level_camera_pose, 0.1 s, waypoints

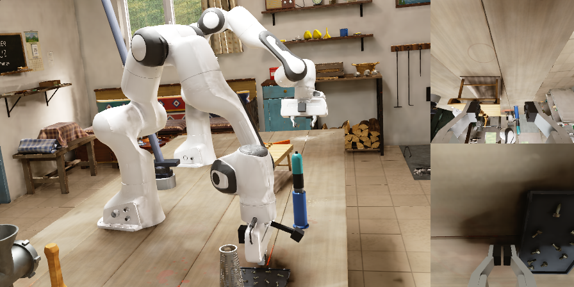R 65 558 1148, 0 100 0, -27 0 -96, 3. L 344 415 2100, -16 91 -39, 92 0 -38, 60. Camera 579, -2 22 98, 100 9 0
R516639537500600500473500404003 L586604775484591461592500462060

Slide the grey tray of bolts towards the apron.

R515636534500600500473500404012 L586604775484591461593500462059
